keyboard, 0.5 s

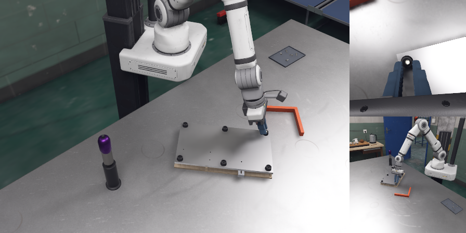R 305 837 782, 36 93 -9, -29 2 -96, 13. Base. Camera 1651, 0 71 71, 100 0 0

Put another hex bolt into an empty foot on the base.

> d6 r27 w14 i1 e2 j2
